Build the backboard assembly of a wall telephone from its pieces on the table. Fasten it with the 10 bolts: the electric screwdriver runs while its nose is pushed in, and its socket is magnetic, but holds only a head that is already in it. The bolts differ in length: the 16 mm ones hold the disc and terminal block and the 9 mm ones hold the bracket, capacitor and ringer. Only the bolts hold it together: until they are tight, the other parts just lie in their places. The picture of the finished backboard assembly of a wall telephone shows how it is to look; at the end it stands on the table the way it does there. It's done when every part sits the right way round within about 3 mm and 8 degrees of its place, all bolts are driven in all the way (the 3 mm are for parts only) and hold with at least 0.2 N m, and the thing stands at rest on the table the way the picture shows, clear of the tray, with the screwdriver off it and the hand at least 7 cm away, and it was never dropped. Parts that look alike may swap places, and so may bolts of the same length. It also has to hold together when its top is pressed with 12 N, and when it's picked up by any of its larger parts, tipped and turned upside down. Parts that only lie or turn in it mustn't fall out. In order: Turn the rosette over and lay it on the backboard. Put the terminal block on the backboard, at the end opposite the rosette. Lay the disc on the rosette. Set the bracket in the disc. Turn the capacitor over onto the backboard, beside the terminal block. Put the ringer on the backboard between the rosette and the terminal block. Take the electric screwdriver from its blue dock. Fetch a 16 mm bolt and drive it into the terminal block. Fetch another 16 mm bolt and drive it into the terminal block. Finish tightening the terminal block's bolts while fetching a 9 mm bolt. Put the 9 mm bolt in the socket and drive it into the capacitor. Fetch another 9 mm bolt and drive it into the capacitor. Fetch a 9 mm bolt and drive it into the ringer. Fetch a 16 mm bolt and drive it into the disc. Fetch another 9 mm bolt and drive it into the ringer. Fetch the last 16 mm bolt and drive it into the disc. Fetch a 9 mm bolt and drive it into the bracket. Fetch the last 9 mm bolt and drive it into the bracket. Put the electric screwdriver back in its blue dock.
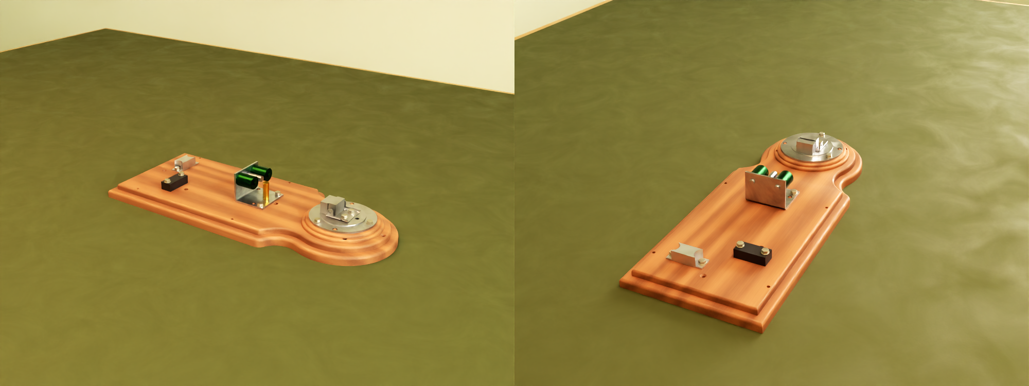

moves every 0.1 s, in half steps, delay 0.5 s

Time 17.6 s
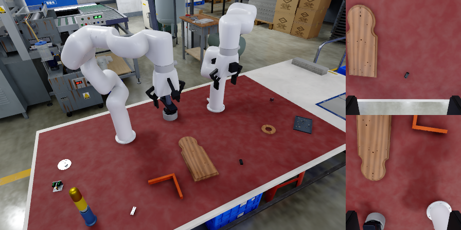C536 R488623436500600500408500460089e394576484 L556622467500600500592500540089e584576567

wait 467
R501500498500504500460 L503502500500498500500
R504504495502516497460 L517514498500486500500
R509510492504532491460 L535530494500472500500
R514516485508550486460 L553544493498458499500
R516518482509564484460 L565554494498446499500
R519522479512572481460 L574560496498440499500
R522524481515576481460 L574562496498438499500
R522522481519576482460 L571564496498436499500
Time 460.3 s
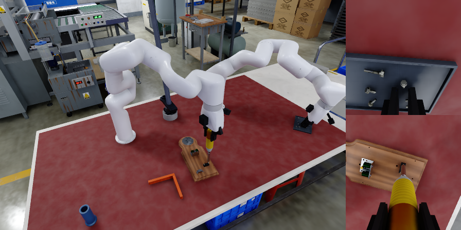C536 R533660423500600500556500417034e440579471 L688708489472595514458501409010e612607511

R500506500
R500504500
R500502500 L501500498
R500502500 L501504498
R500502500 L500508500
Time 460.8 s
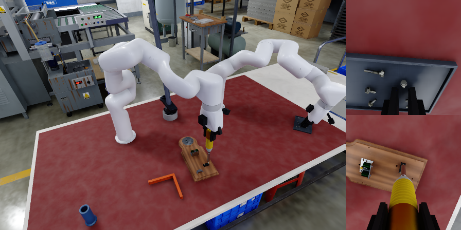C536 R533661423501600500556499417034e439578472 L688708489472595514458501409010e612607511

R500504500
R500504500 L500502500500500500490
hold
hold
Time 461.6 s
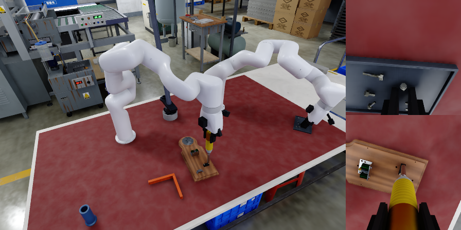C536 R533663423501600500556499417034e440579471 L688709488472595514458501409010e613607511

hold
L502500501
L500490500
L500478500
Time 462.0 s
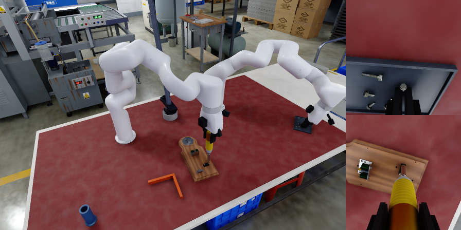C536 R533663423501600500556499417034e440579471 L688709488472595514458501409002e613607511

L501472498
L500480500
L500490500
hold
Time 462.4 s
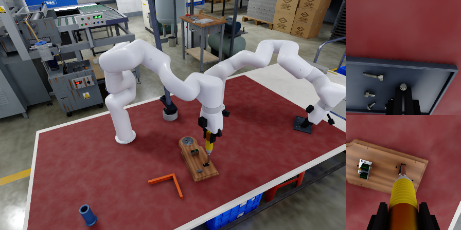C536 R533663423501600500556499417034e440579471 L688709489471595514458501409001e613607511

L500500500
hold
Le516488532
hold
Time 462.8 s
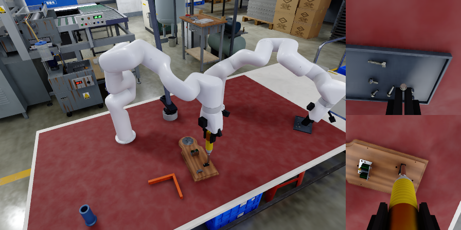C536 R533663423501600500556499417034e440579471 L688704488472595514458501409001e612605512

hold
R500498500 L498498493
hold
hold
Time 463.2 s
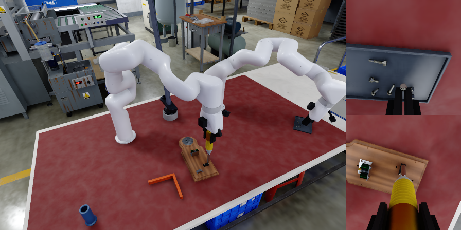C536 R533663423501600500556499417034e440579471 L687705488471595514458501409001e613604515

L500500500
hold
hold
hold
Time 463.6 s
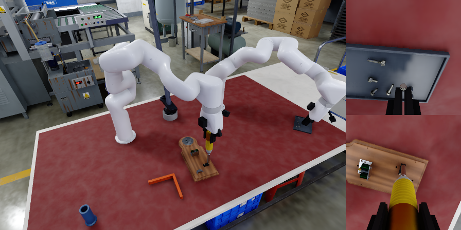C536 R533663423501600500556499417034e440579471 L688704488472595514458501409001e614604516

hold
hold
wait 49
R500500500 L498496499
R500502500 L494482498499504502500
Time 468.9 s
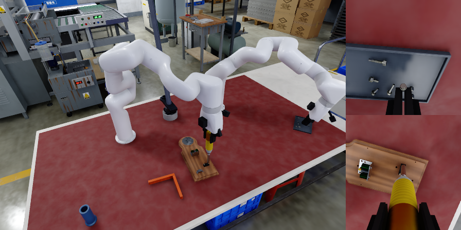C536 R533663423501600500556499417034e440579471 L688704488472595514458501409001e614604516

R500506500 L480474493495508504500
R500510500 L455482486490516507500
R500512500 L433496482486524512500
L424498477482528514500
R499510502 L423494476482528514500
L421496475482528514500
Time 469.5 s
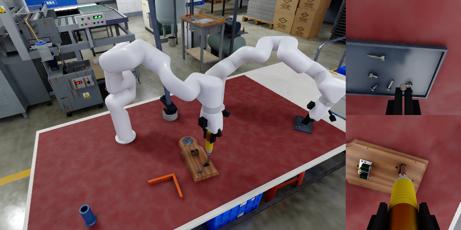C536 R533663423501600500556500417034e440579471 L686701488471595513455499411001e612602517

L421498475479528514500
R500510500 L424496477479528511500
L423498479479528511500
L421498475479528511500
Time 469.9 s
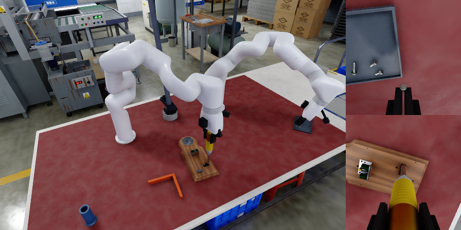C536 R533664423500600500556500417034e440579471 L671700483465593508440484422001e607594520

R497510500 L421498478479526511500
L424496477477526510500
L424496477477526510500
R500510500 L423496476477526510500
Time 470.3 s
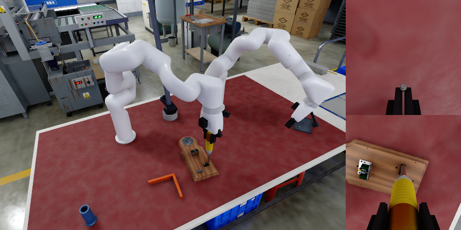C536 R533664423500600500556500417034e441579471 L653699478457590502427467441002e601588524

L423498476476526509500
L421498478473526509500
R499510502 L421496478473524509500
L424496477474524508500
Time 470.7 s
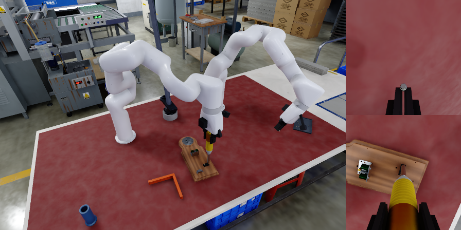C536 R533664423501600500556500417034e440579471 L636699473450587497420453464002e596584527

L423498476472524507500
L423498476472524507500
R500510500 L423496476472522507500
L420496477471522505500
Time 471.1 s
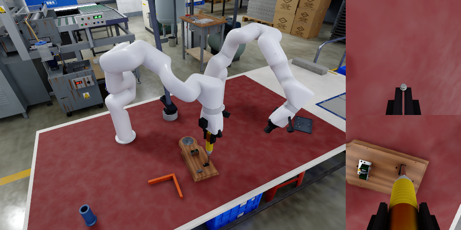C536 R533664423500600500556500417034e440579471 L619698468443582491419443490002e592581530

L421496478471522505500
R497510500 L423496476469522504500
L423498476469520504500
L421498475470520503500
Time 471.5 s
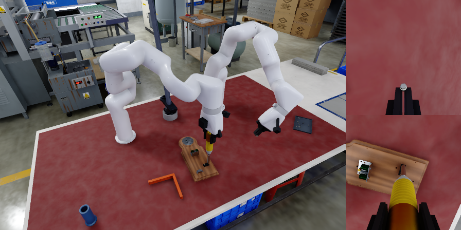C536 R533664423500600500556500417034e440579471 L602697463437577486422439516002e588580531

R500510500 L424496477470520503500
L421496478468520503500
L424496477468518503500
R499510502 L424496477469516501500
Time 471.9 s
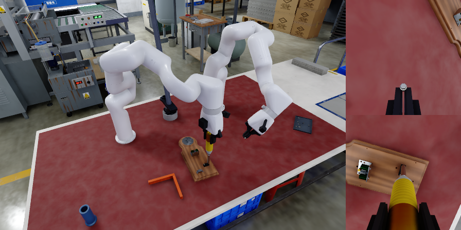C536 R533664423501600500556500417034e440579471 L585697457432571480429444542002e584578532

L421498478469516501500
L421498478467516500500
L424498477467516500500
L420496477467516500500
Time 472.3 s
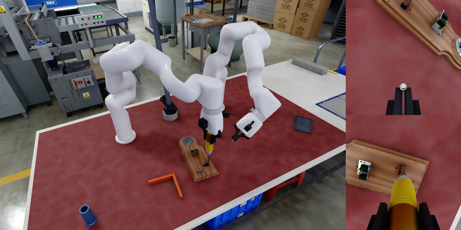C536 R533665423500600500556500417034e441579471 L568696452427564475438455564002e581578531

R498510499 L425496476467514500500
L424496477466514499500
L432500481470512500500
R499510502 L451508485478508499500
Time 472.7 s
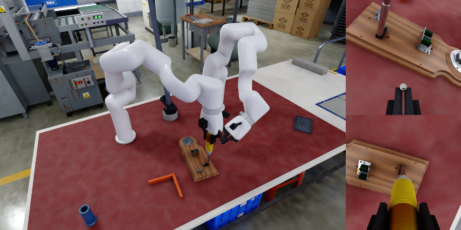C536 R533665423500600500556500417034e441579471 L551695447423557470448473581002e579578529

L470522490486504499500
R499510502 L484534495493502500500
L494538498
L501536498
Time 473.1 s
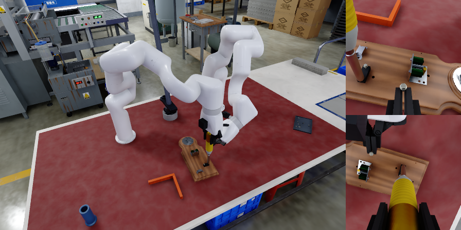C536 R533665423500600500556500417034e441579471 L535695443420549465457494590002e578580524

L502528501500500500500
L502520501
L500512500
R498510499 L500506500
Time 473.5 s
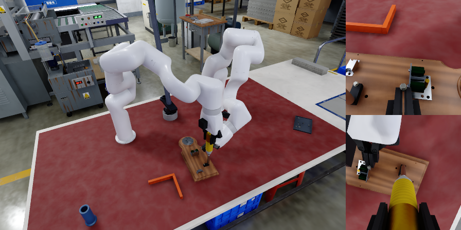C536 R533665423500600500556500417034e441579471 L531701441419547464459500591002e581584518

hold
hold
hold
hold
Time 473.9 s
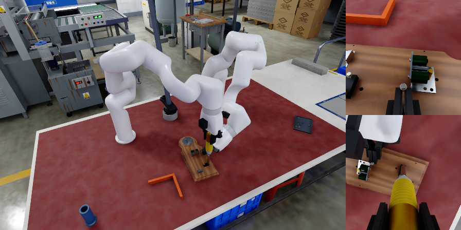C536 R533665423500600500557500418034e441579471 L531706441419547464460500591002e583586514

hold
Le488500496
hold
hold
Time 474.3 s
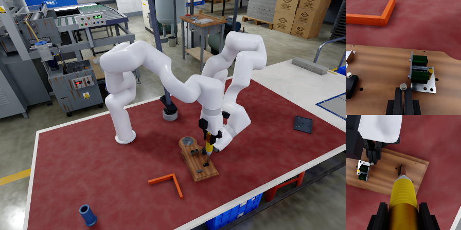C536 R533665423500600500556500417034e441579471 L531706441419547464460500591002e583586514

hold
hold
hold
hold
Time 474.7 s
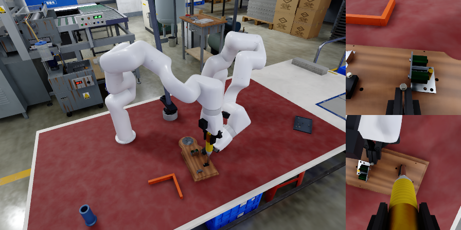C536 R533665423500600500556500417034e441579471 L531706441419547464460500591002e582586514

hold
hold
hold
R499508502
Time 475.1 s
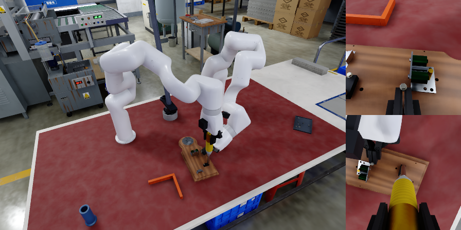C536 R533665423500600500556500417034e441579471 L531706441419547464460500591002e582586514

R499502502498496499500
R497494500498494499500
R498490499500496500500
R500482500
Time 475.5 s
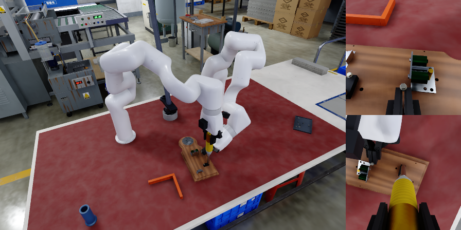C536 R533665423500600500556500417034e441579471 L531706441419547464460500591002e582586514

R501466498
R503458500
R500464500
R499472502
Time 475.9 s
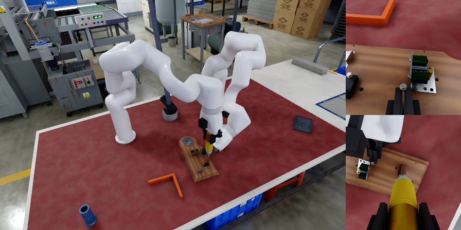C536 R533665423501600500558499419034e440579471 L531706441419547464460500591002e582586514

hold
hold
R500500500
hold
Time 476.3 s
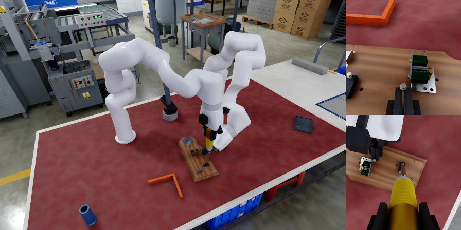C536 R533658423501600500558500419034e439578472 L531706441419547464460500591002e582586514

hold
hold
hold
hold
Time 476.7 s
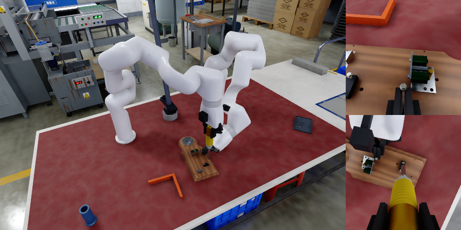C536 R533656423500600500558500419034e439578472 L531706441419547464460500591002e582586514

hold
hold
hold
hold
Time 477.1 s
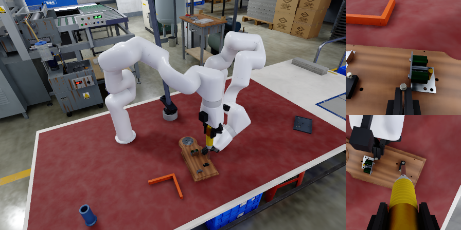C536 R533656423501600500558500419034e439578472 L531706441419547464460500591002e582586514

hold
hold
hold
hold
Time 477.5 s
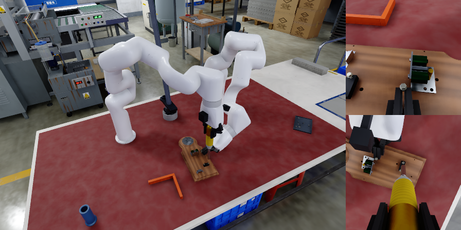C536 R533656423501600500558500419034e439578472 L531706441419547464460500591002e582586514

hold
hold
hold
hold
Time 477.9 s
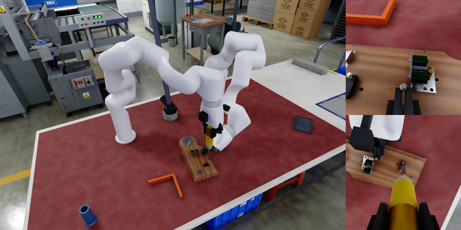C536 R533656423501600500558500419034e439578472 L531706441419547464460500591002e582586514

hold
hold
hold
hold
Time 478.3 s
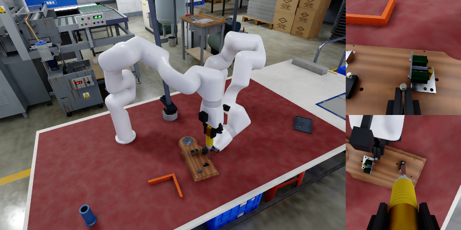C536 R533656423501600500558500419034e439578472 L531706441419547464460500591002e582586514

hold
hold
hold
hold
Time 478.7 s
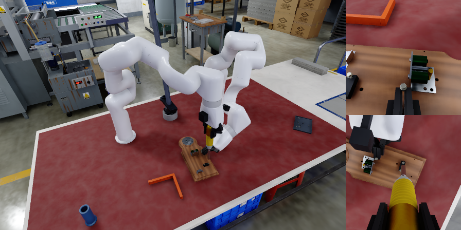C536 R533656423501600500558500419034e439578472 L531706441419547464460500591002e582586514

hold
hold
hold
hold
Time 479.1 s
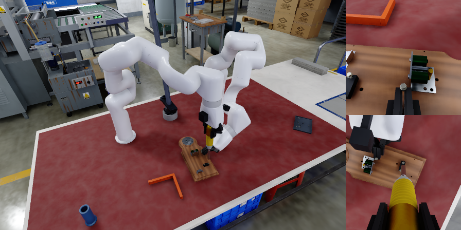C536 R533656423501600500558500419034e439578472 L531706441419547464460500591002e582586514

hold
hold
hold
hold
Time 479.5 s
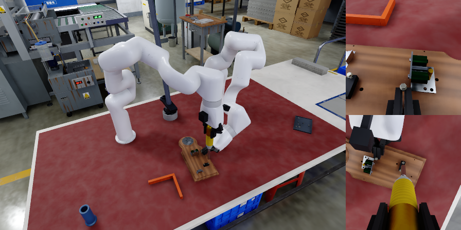C536 R533656423501600500558500419034e439578472 L531706441419547464460500591002e582586514

hold
hold
hold
hold
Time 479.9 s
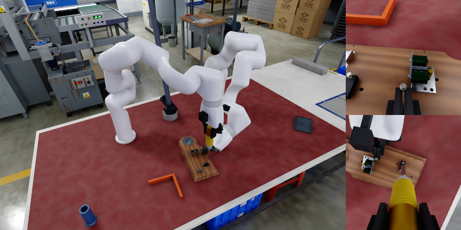C536 R533656423501600500558500419034e439578472 L531706441419547464460500591002e582586514

hold
hold
hold
hold
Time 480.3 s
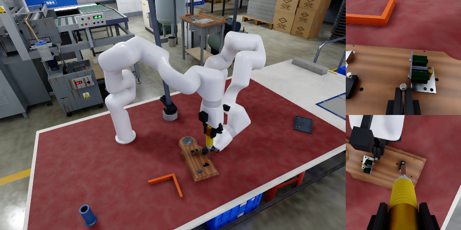C536 R533656423501600500558500419034e439578472 L531706441419547464460500591002e582586514

hold
hold
hold
hold
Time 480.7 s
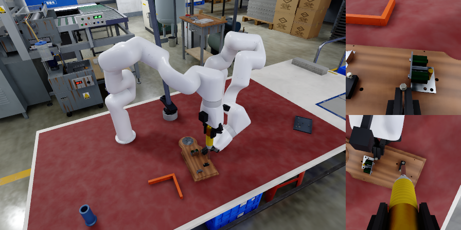C536 R533656423501600500558500419034e439578472 L531706441419547464460500591002e582586514

hold
hold
hold
hold
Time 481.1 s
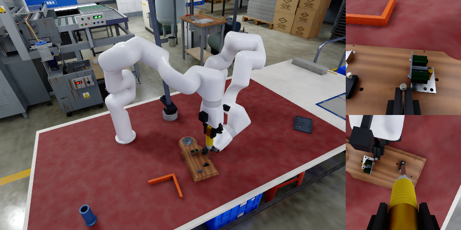C536 R533656423501600500558500419034e439578472 L531706441419547464460500591002e582586514

hold
hold
hold
hold
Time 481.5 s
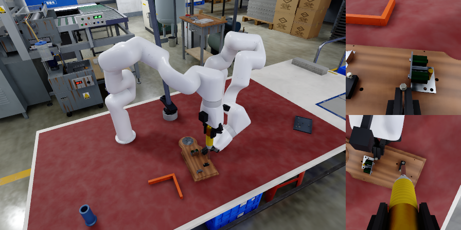C536 R533656423501600500558500419034e439578472 L531706441419547464460500591002e582586514

hold
hold
hold
hold
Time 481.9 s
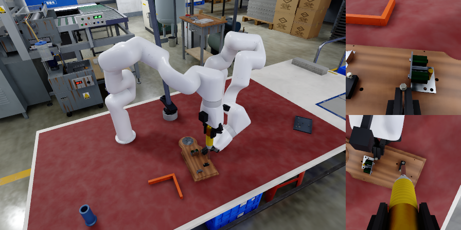C536 R533656423501600500558500419034e439578472 L531706441419547464460500591002e582586514

hold
hold
hold
hold
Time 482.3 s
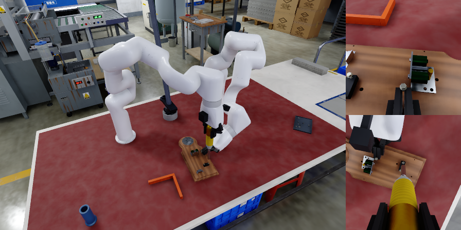C536 R533656423501600500558500419034e439578472 L531706441419547464460500591002e582586514

hold
hold
hold
hold
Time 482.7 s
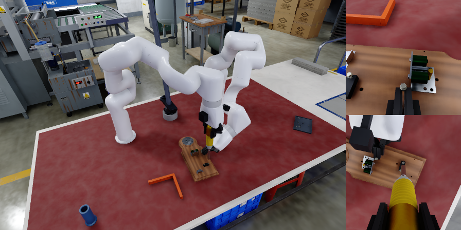C536 R533656423501600500558500419034e439578472 L531706441419547464460500591002e582586514

hold
hold
hold
R496500499500498500500
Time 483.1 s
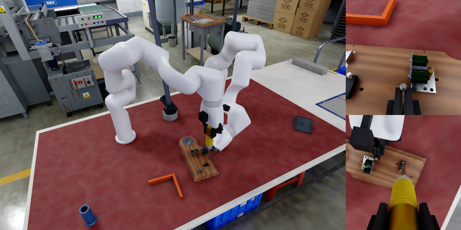C536 R533656423501600500558500419034e439578472 L531706441419547464460500591002e582586514

R490502497500492500500
R485504493500488500500
R482506491500486500500
R480510493499486502500
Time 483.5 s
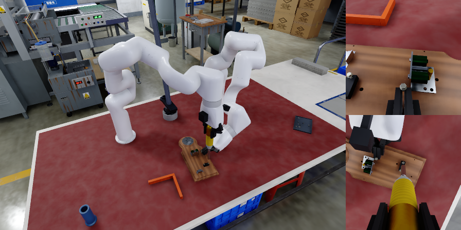C536 R533656423501600500558500419034e439578472 L531706441419547464460500591002e582586514

R486514495499490502500
R494516498
R497518498
R498514499
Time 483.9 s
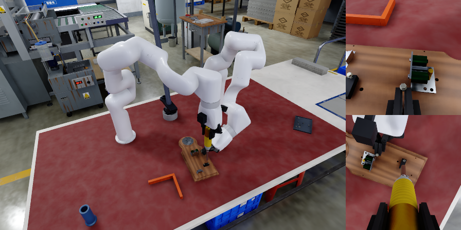C536 R530657422501600500565500424034e437578473 L531706441419547464460500591002e582586514

hold
hold
hold
hold
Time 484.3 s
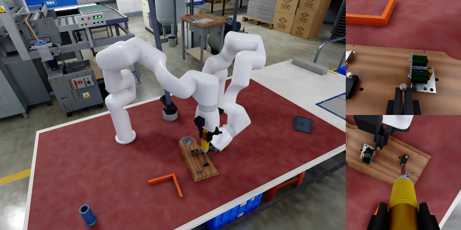C536 R528661421500600499568500427034e437577473 L531706441419547464460500591002e582586514

hold
hold
hold
hold
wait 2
